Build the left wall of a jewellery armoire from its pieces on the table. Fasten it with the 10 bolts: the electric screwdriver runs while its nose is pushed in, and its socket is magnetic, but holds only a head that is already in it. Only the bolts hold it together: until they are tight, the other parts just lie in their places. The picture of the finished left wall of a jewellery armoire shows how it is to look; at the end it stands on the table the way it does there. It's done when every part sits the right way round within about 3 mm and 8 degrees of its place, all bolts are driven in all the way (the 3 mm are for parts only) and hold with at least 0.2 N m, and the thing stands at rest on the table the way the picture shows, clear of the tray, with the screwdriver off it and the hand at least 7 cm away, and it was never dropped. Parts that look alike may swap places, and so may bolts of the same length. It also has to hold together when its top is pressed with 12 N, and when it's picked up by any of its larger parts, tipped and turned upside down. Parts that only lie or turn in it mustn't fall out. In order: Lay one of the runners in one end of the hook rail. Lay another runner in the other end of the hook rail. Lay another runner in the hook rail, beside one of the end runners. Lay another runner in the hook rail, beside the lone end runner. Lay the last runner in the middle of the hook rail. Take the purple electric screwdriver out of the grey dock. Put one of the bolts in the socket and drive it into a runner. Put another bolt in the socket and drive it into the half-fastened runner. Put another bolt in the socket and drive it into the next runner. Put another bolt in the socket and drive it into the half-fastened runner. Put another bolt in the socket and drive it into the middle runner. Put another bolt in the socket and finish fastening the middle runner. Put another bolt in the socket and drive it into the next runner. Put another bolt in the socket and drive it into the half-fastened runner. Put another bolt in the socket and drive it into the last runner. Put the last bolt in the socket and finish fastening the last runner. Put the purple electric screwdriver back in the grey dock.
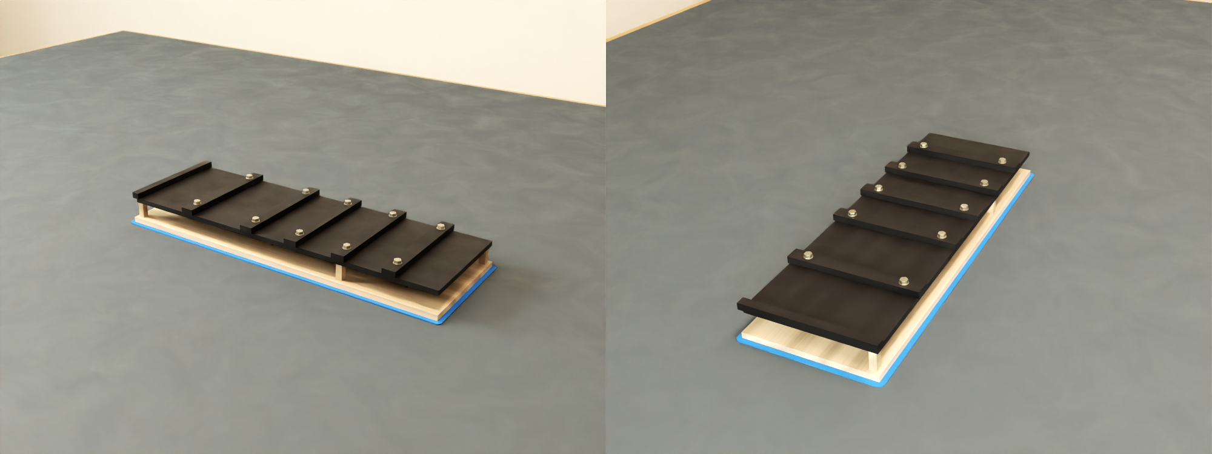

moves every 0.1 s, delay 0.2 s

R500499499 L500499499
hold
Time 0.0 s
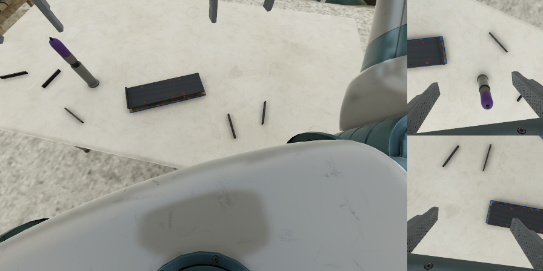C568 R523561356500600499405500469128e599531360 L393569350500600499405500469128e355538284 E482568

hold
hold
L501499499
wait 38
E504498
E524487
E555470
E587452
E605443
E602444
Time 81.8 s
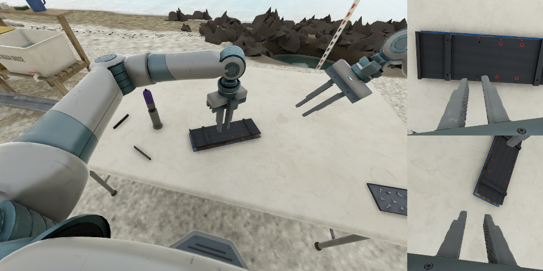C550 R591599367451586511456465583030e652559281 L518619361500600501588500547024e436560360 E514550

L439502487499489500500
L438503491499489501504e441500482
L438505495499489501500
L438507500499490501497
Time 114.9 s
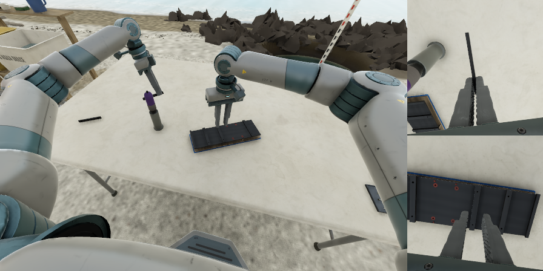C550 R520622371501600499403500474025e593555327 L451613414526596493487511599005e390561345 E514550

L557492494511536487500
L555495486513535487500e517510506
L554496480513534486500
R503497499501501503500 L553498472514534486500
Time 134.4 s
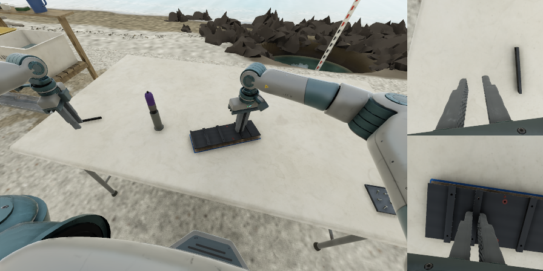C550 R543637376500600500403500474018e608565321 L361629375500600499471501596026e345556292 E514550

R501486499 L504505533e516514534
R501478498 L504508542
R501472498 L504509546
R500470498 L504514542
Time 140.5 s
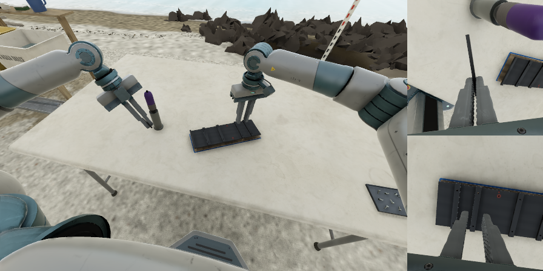C550 R543622376500600500403500474025e608556322 L453609357542590490572474564005e356563313 E514550

R501495499501502504500 L563503514509518489500
R501489499502505508504 L562503514509518489500
R502481499503510515500 L561502514510517489500
R501474498503514522500e535505479 L561499514510517490500e541517530
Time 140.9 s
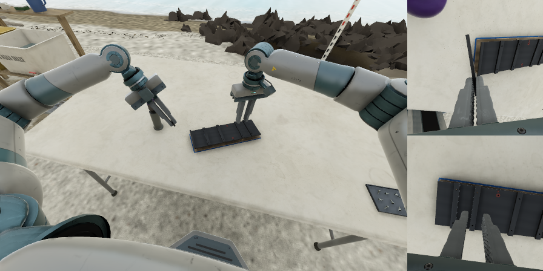C550 R542621376498600500403498475026e609556321 L475610361550585487581459543005e368570326 E514550

R503468498502516527500 L561498514511516490500
R504465499501517530500 L562498514511516489500
R502464501500517531500 L562500512511516489500
R498467502499517532504 L560501512511515489500
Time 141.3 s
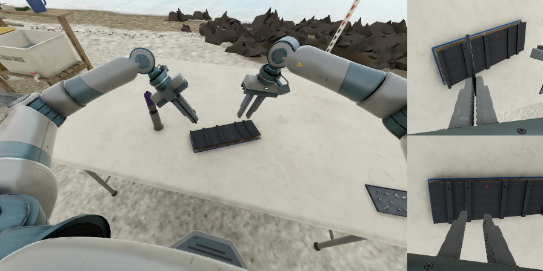C550 R543613376473596506404474491029e620558315 L496611366558580486581445520005e382577337 E514550

R490476505498516531500 L555502511511514490500
R483488507497513528500 L548502510510512491500
R477501507497509520497 L538502508509509492500
R476510506498505512500 L529501507507507494500
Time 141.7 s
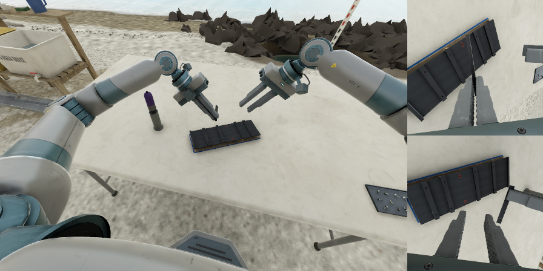C550 R541603377442580513420441510033e632566304 L516611371565575484575434497005e397584345 E514550

R479512504499503506500 L519500504505505495500e515504505
R485510503500501503500 L513500502503503497500
R492505501
R497502500 L503499499
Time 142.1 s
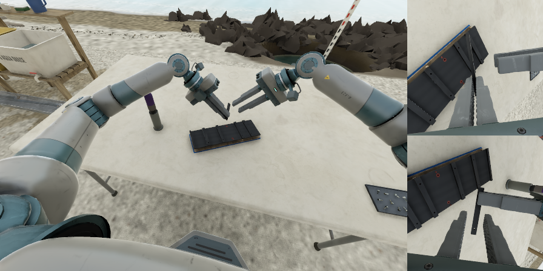C550 R534605379432572515430430516030e631574303 L525612373568571484570430486005e406587347 E514550

hold
hold
hold
hold
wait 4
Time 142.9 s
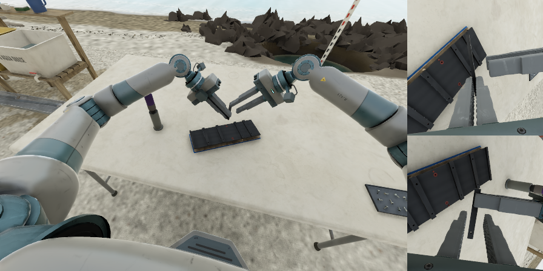C550 R532607380431571515431429516030e630576304 L527612374569571484569429485005e407587348 E514550

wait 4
R498502500
R495505501
R492509502
R490511502
R491511502
R493509501
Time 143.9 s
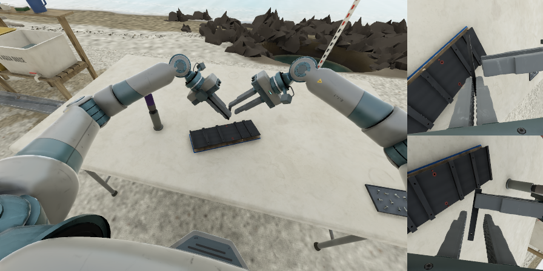C550 R530609381431571515431429516030e629577304 L527612374569571484569429485005e407587348 E514550

R496505501
hold
hold
R500499499500500500470
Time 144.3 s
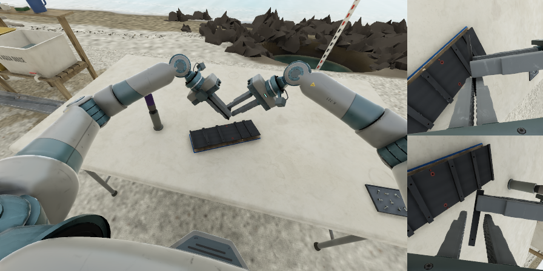C550 R528612382431571515431429516030e627579305 L527612374569571484569429485005e407587348 E514550

hold
hold
hold
hold
